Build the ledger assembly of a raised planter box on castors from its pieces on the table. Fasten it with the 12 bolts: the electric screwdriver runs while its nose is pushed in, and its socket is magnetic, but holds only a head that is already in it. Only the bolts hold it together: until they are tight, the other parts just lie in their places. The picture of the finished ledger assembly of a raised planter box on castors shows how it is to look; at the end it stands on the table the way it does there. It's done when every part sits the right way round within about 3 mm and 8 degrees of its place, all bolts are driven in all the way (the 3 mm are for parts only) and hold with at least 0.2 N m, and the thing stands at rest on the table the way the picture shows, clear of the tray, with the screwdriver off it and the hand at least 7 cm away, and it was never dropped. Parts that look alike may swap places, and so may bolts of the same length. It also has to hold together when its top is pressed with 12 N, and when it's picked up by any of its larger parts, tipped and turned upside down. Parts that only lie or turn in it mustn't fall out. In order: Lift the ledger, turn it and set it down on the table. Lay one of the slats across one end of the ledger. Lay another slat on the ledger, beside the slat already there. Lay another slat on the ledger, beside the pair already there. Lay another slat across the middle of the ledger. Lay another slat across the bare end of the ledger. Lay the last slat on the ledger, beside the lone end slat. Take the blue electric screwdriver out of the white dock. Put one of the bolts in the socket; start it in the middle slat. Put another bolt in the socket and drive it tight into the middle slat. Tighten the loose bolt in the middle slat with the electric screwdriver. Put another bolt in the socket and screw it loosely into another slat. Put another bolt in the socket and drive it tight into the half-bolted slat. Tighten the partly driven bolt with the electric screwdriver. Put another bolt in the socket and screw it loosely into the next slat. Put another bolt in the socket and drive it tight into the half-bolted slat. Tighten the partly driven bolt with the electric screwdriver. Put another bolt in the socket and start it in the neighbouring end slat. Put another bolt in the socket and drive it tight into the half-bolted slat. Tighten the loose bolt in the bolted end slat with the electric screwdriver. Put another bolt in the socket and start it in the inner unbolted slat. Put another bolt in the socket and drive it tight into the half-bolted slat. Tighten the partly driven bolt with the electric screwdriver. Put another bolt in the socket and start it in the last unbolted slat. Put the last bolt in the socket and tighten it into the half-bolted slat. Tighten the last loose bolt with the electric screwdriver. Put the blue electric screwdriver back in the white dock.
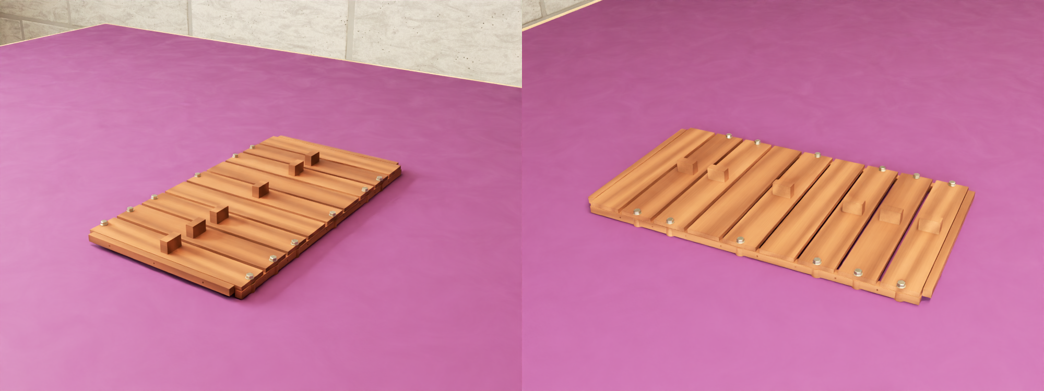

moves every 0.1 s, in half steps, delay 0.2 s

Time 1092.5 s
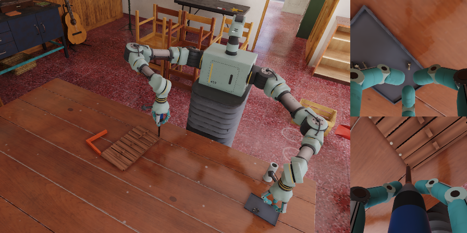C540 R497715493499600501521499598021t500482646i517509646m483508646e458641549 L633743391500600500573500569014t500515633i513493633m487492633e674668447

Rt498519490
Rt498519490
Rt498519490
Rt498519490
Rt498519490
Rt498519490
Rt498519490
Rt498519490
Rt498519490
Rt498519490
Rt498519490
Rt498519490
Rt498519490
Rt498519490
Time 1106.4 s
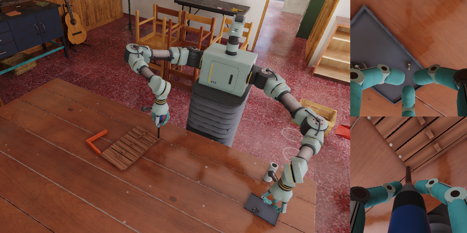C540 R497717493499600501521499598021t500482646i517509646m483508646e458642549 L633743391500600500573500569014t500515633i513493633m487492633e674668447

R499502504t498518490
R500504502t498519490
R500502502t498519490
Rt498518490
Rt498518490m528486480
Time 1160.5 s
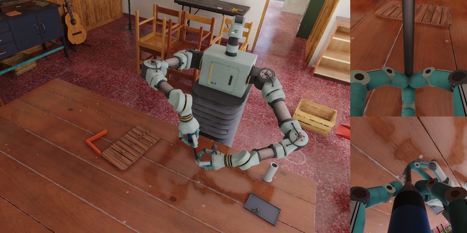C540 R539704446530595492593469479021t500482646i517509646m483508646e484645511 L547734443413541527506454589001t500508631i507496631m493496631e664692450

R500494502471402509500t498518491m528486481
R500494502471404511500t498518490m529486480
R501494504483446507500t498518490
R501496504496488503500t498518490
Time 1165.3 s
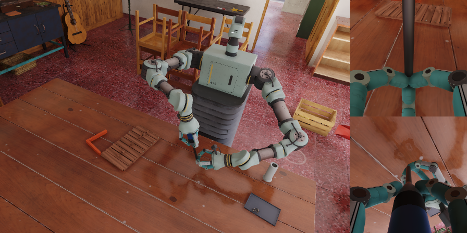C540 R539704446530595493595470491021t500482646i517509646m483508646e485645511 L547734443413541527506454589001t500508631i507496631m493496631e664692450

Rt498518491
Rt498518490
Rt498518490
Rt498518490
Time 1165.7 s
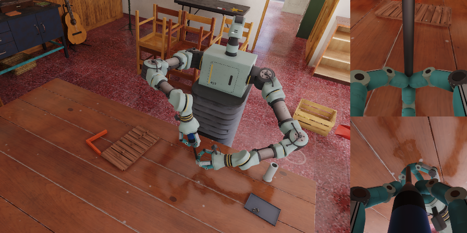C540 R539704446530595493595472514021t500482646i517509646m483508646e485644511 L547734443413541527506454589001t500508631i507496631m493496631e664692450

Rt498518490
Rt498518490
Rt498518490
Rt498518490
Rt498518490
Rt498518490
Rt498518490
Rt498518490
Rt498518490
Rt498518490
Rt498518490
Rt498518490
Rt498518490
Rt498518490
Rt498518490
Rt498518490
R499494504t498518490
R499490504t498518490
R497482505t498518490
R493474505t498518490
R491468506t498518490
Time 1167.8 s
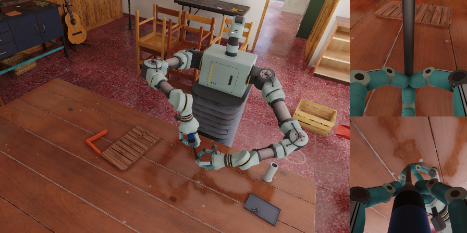C540 R539704446530595493595472514021t500482646i517509646m483508646e485644511 L547734443413541527506454589000t500508631i507496631m493496631e664692450

R491470506t498518490
R493476505t498518490 Lt500498499i496502498m503502498
Rt498518490 Lt500497499i495502497m504502498
R501500504t498518490 Lt500496498m505502497
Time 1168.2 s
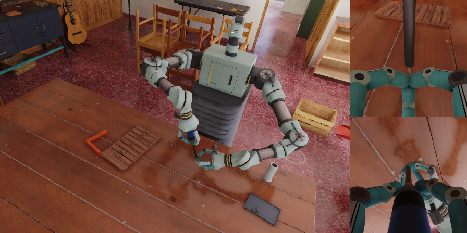C540 R538700447530595493595472515021t500482646i517509646m483508646e484642512 L547734443413541527506454589000t500508631i507496631m493496631e664692450

Rt498518490 Lt500496498i494503496m505503497
Rt498518491
R500496502t498518491 Lm506503497
Rt498518490 Lt500496498
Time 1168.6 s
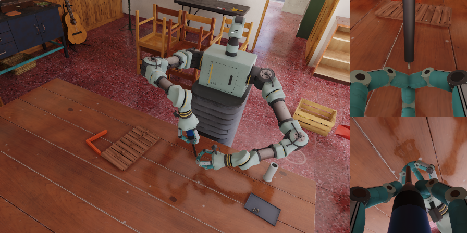C540 R537700447530595493595472515021t500482646i517509646m483508646e484642512 L547734443413541527506454589000t500507631i506497631m494496631e664692450

Rt498518490
Rt498518490 Li494503496
Rt498518490
R499494504t498518490
R499492504t498518490 Lm506504496
Rt498518490
R497490505t498518490
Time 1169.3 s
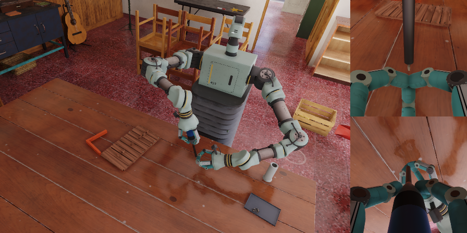C540 R537700447529595493595472515021t500482646i517509646m483508646e484642512 L547734443413541527506454589000t500507632i506497631m494497631e664692450

Rt498518490
Rt498518490
Rt498518490
Rt498518490
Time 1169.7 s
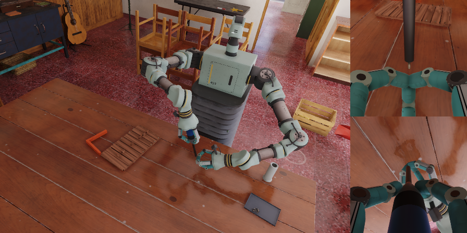C540 R537699447529595493595472514021t500482646i517509646m483508646e484641512 L547734443413541527506454589000t500507632i506497631m494497631e664692450

Rt498518490
Rt498518490
Rt498518490
Rt498518490
Rt498518490
Rt498518490
Rt498518490
Rt498518490
Rt498518490
Rt498518490
Rt498518490
Rt498518490
Rt498518490
Rt498518490
Rt498518490
Rt498518490 Lm505503497
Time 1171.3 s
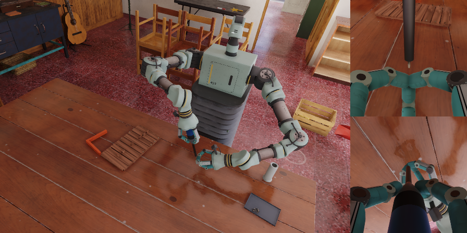C540 R537699447529595493595472515021t500482646i517509646m483508646e484641512 L547734443413541527506454589000t500507632i506497631m494497631e664692450

Rt498518490 Lt500499499i498500498m502501499
Rt498518490 Lt500502501i502498501m498499501
Rt498518490 Lt500503501i503498501m497498501
Rt498518490 Li502498501
Rt498518490
Rt498518490 Lt500505500i504497500m496498500
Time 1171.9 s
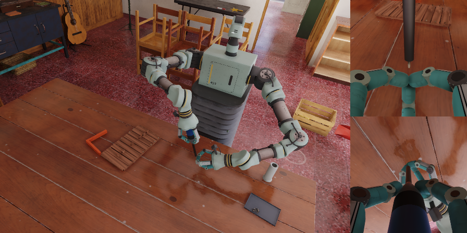C540 R537699447529595493595472515021t500482646i517509646m483508646e484641512 L547734443413541527506454589002t500509632i508496632m492496632e664692450

Rt498518490
Rt498518490 Lt500503500
Rt498518490
R501494504t498518490 Lt500501500
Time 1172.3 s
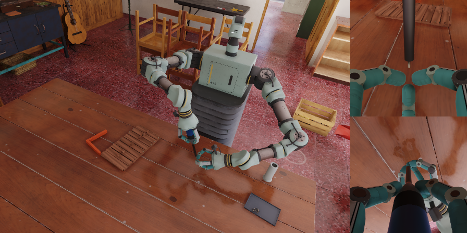C540 R537699447529595493595472515021t500482646i517509646m483508646e484641512 L547734443413541527506454589011t500514633i512493632m488493632e664692450

Rt498518490
R499488504t498518490 L504494501m499499500
R495480505t498518490 L510492500
R493474505t498518490 L514490498
R493474505t498518490 L516488497
R497480505t498518490 L514490500
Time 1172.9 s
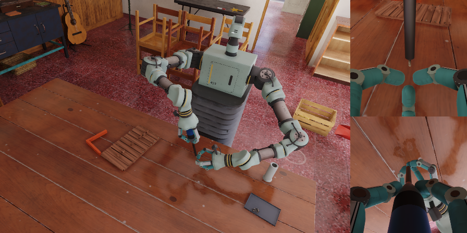C540 R537698447529595493595472515021t500482646i517509646m483508646e484641512 L548734443413541527506454589014t500515633i513493633m487492632e664692450

Rt498518490 L508492501
Rt498518490
Rt498518490
R499496504t498518490
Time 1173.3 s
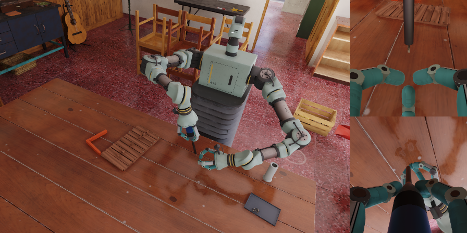C540 R536695447529595493595472515021t500482646i517509646m483508646e484639513 L551733443413541527506454589014t500515633i513493633m487492632e667691450

Rt498518490
Rt498518490
Rt498518490
Rt498518490
Rt498518490
Rt498518490
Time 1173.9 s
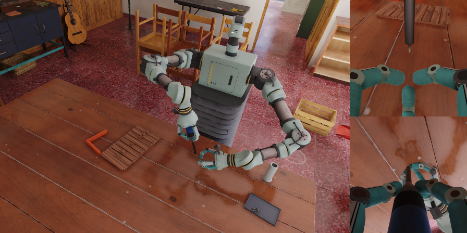C540 R536695447529595493595472515021t500482646i517509646m483508646e484639513 L551733442413541527506454589014t500515633i513493633m487492632e667691450

Rt498518490
Rt498518490
Rt498518490
Rt498518490
Rt498518490
Rt498518490
Rt498518490
Rt498518490
Rt498518490
Rt498518490
Rt498518490
Rt498518490
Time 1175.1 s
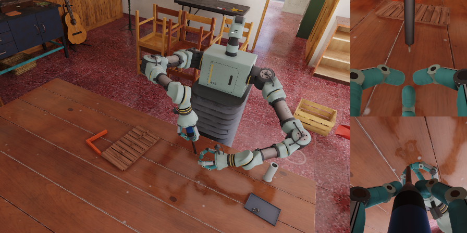C540 R536695447529595493595472515021t500482646i517509646m483508646e484639513 L551733442413541527506454589014t500515633i513493633m487492632e667691450

Rt498518490
Rt498518490
Rt498518490
Rt498518490
Rt498518490
Rt498518490
Rt498518490
Rt498518490
Rt498518490
Rt498518490
Rt498518490
Rt498518490
Rt498518490
Rt498518490
Rt498518490
Rt498518490
Rt498518490
Rt498518490
Rt498518490
Rt498518490
Rt498518490
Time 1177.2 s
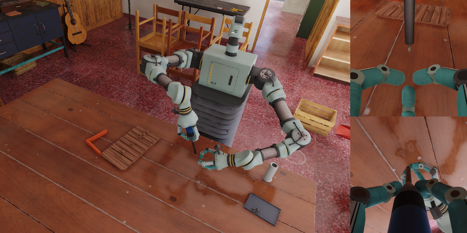C540 R536695447529595493595472515021t500482646i517509646m483508646e484639513 L551733442413541527506454589014t500515633i513493633m487492632e667691450

Rt498518490
Rt498518490
Rt498518491i472487481
Rt498518491
Rt498518490
Rt498518490
Rt498518490
Rt498518490
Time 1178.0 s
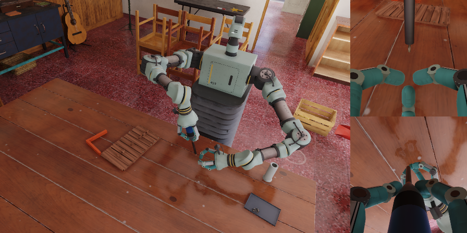C540 R536695447529595493595472515021t500482646i517509646m483508646e484639513 L551733442413541527506454589014t500515633i513493633m487492632e667691450

Rt498518490
Rt498518490
Rt498518490
Rt498518491
Rt498518491
Rt498518490
Rt498518490
Rt498518490
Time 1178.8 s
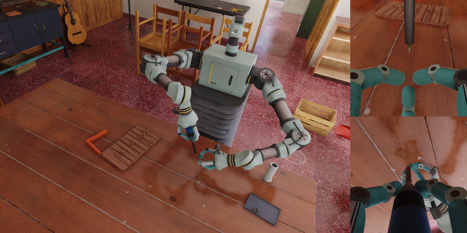C540 R536695447529595493595472515021t500482646i517509646m483508646e484639513 L551733442413541527506454589014t500515633i513493633m487492632e667691450

Rt498518490
Rt498518490
Rt498518490
Rt498518490
Rt498518490
Rt498518490
Rt498518490
Rt498518490
Rt498518490
Rt498518490
Rt498518490
Rt498518490
Rt498518490
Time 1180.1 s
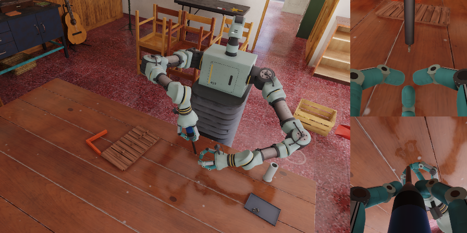C540 R536695447529595493595472515021t500482646i517509646m483508646e484639513 L551733442413541527506454589014t500515633i513493633m487492632e667691450

Rt498518490
Rt498518490
Rt498518490
Rt498518490
Rt498518490
Rt498518490
Rt498518490
Rt498518490
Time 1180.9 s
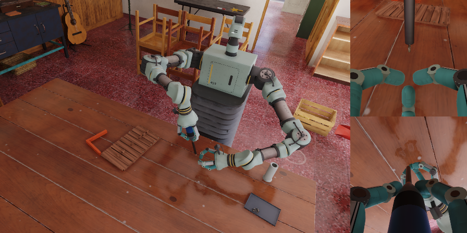C540 R536695447529595493595472515021t500482646i517509646m483508646e484639513 L551733442413541527506454589014t500515633i513493633m487492632e667691450

Rt498518490
Rt498518490
Rt498518490
Rt498518490
Rt498518490
Rt498518490
Rt498518490
Rt498518490
Rt498518490
Rt498518490
Rt498518490
Rt498518490
Rt498518490
Rt498518490
Rt498518490
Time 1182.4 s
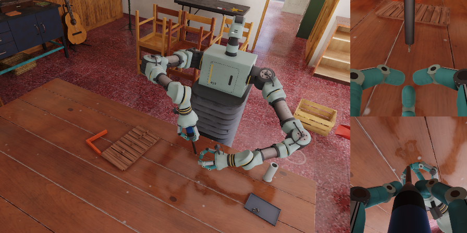C540 R536695447529595493595472515021t500482646i517509646m483508646e484639513 L551733442413541527506454589014t500515633i513493633m487492632e667691450

Rt498518490
Rt498518490
Rt498518490
Rt498518490
Rt498518490
Rt498518490
Rt498518490
Rt498518490
Rt498518490
Rt498518490
Rt498518490
Rt498518490
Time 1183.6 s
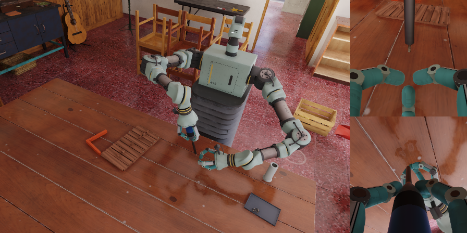C540 R536695447529595493595472515021t500482646i517509646m483508646e484639513 L551733442413541527506454589014t500515633i513493633m487492632e667691450

R499496504t498518490
R492498511498496500500t498518490 L506498497505498495500
R483500519498492502500t498518490 L513498492510494488500
R465502536497484505500t498518490 L527498479523486478500
R451504549495478509500t498518490 L538498471531478469500
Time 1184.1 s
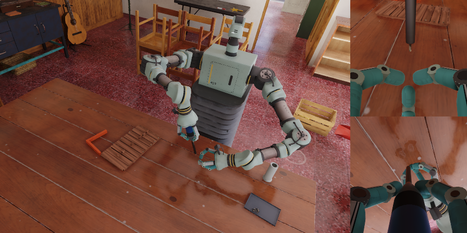C540 R536695448529595493595472516021t500482646i517509646m483508646e484639513 L551733442413542527505453588014t500515633i513493633m487492632e666691450

R432506568494470511500t498518490 L552500459542468457500
R422510578492464513500t498518490 L561502451548460449500
R413512587492460513500t498518490 L568502444552454445500
R413512587494458513500t498518490 L570502442552450445500
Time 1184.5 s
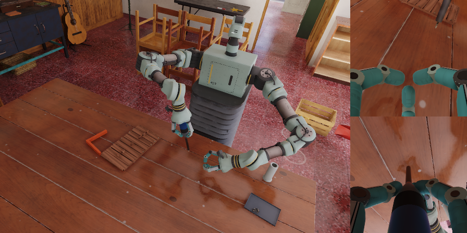C540 R527697456526596494593477529021t500482646i517509646m483508646e477638519 L558733436419553525483438576014t500515633i513493633m487492632e668684448

R413512587496458513500t498518490 L570502442548446446500
R415512587496458513500t498518490 L570502442546442446500e490436486
R415512587496458513500t498518490 L570502444542438448500
R413512589496458513500t498518490 L570500444538436449500
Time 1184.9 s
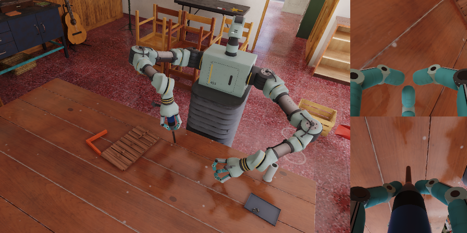C540 R512700470520598495584486552021t500482646i517509646m483508646e467637533 L570735426432570521443431545014t500515633i513493633m487492632e670672446

R411510590498458512500t498518490 L568500444534434450500
R413510589498458512500t498518490e468494588 L568502444530432450500
R413514587500458512500t498518490 L568504444528428451500
R415514587500458512500t498518490 L568504444525426453500
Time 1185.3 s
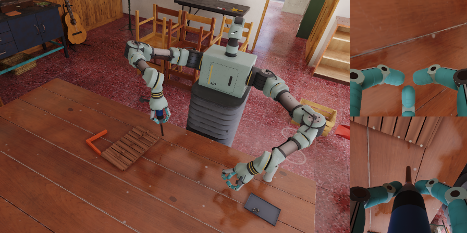C540 R496703485513599497569493572021t500482646i517509646m483508646e459638549 L583736416448584516415447502014t500515633i513493633m487492632e669662444

R415514587500458512500t498518490 L568504444519424454500
R417512587500458512500t498518490 L570504442515422455500
R417512585502458512500t498518490 L570502442511422458500
R420514582502460512500t498518490m529486479 L570502444507420458500
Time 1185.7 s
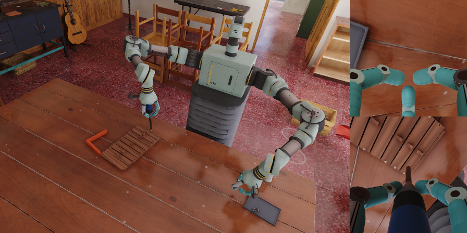C540 R481706500507600498549498587021t500482646i517509646m483508646e454638565 L595738406467594510413474457014t500515633i513493633m487492632e665656443

R431516572502464510500t498518490 L566504445504422461500
R445520560501470508500t498518490 L563508449500426464500e460504490
R464522540503480506500t498518490 L552512457497438472500
R480524524503488504500t498518490 L543518469496452478500
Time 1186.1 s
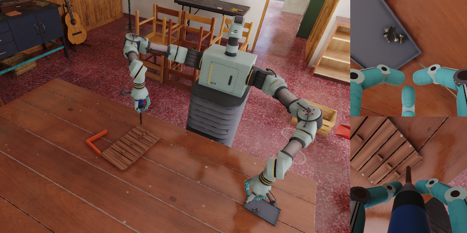C540 R468709514502600500528500596021t500482646i517509646m483508646e453641581 L608739395487599504439496421014t500515633i513493633m487492632e659652441

R491520510t498518490 L527518481496470487500e481522495
R499514504t498518490e499502494 L516516489497484492500
R500506502t498518490 Le493520497
Rt498518490 L504500501500498498500
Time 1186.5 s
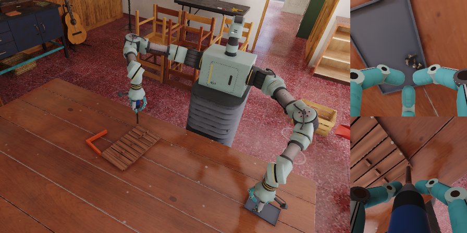C540 R463714517500600501521499598021t500482646i517509646m483508646e452643586 L614742390499600501463500407014t500515633i513493633m487492632e655654440

Rt498518490
Rt498518490
Rt498518490
Rt498518490
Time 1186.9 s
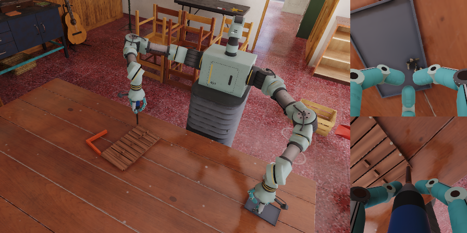C540 R463715518500600501521499598021t500482646i517509646m483508646e452643586 L615743389500600500465500406014t500515633i513493633m487492632e655655440

Rt498518490
Rt498518490
Rt498518490
Rt498518490
Rt498518490
Rt498518490
Rt498518490i472486480
Rt498518490
Rt498518490
Rt498518490
Rt498518490
Rt498518490
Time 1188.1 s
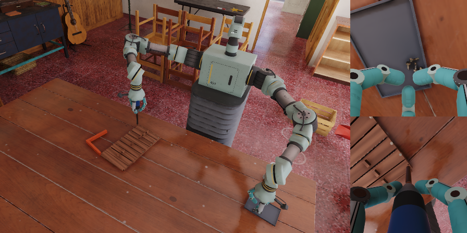C540 R463715517500600501521499598021t500482646i517509646m483508646e452643586 L615743389500600500464500407014t500515633i513493633m487492632e655655440

Rt498518490
Rt498518490
Rt498518490
Rt498518490
Rt498518490
Rt498518490
Rt498518490
Rt498518490
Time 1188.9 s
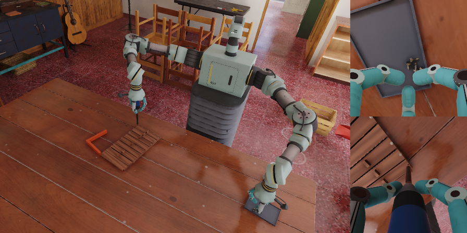C540 R463715517500600501521499598021t500482646i517509646m483508646e452643586 L615743389500600500464500407014t500515633i513493633m487492632e655655440

Rt498518490
Rt498518490
Rt498518490
Rt498518490
Rt498518490
Rt498518490
Rt498518490
Rt498518490
Rt498518490
Rt498518490
Rt498518490
Rt498518490
Rt498518490
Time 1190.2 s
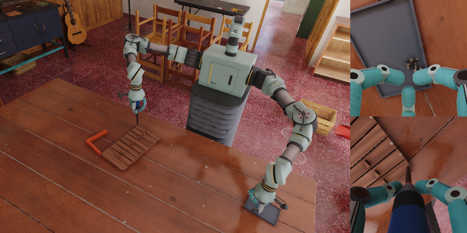C540 R463715517500600501521499598021t500482646i517509646m483508646e452643586 L615743389500600500464500407014t500515633i513493633m487492632e655655440

Rt498518490
Rt498518490
Rt498518490
Rt498518490
Rt498518490
Rt498518490
Rt498518490
Rt498518490
Rt498518490
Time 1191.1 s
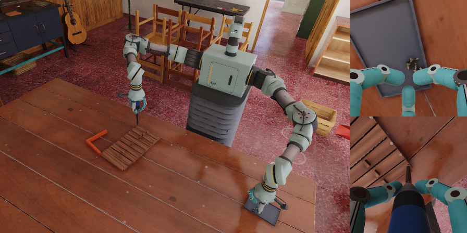C540 R463715517500600501521499598021t500482646i517509646m483508646e452643586 L615743389500600500464500407014t500515633i513493633m487492632e655655440

Rt498518490
Rt498518490
Rt498518490
Rt498518490
Rt498518490
Rt498518490
Rt498518490
Rt498518490
Rt498518490
Rt498518490
Rt498518490
Rt498518490
Rt498518490
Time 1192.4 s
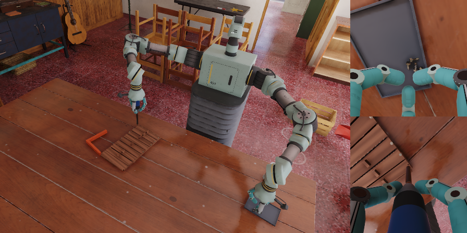C540 R463715517500600501521499598021t500482646i517509646m483508646e452643586 L615743389500600500464500407014t500515633i513493633m487492632e655655440

Rt498518490
Rt498518490
Rt498518490
Rt498518490
Rt498518490
Rt498518490
Rt498518490
Rt498518490m529486480
Rt498518490
Rt498518490
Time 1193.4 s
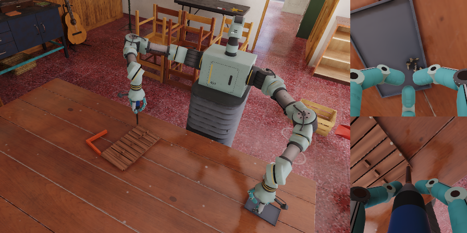C540 R463715517500600501521499598021t500482646i517509646m483508646e452643586 L615743389500600500464500407014t500515633i513493633m487492632e655655440

Rt498518490
Rt498518490
Rt498518490
Rt498518490
Rt498518490
Rt498518490
Rt498518490
